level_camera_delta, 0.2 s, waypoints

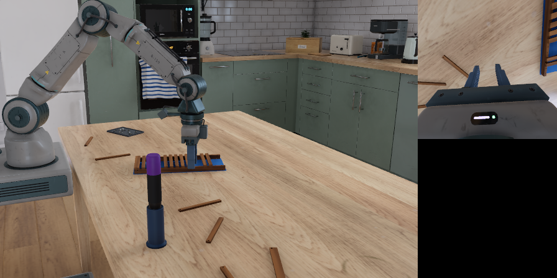R -50 419 1255, -1 100 0, 10 0 99, 36. Base. Camera 513, 0 27 96, 100 0 0

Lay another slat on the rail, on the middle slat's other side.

R530520430500446500510
